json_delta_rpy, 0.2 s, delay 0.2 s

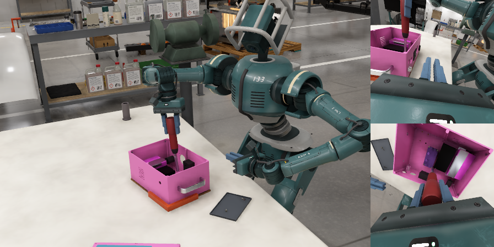R 464 -61 212, 2 13 -99, 50 -86 -10, 34. L 354 136 136, -9 -99 -9, -100 9 -1, 9. Base. Camera 1348 1114 833, -58 -72 -38, -76 64 -5

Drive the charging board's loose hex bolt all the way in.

{"right": {"position": {"x": 0.1, "y": 0.3, "z": -1.3}, "grip": 0.00}}
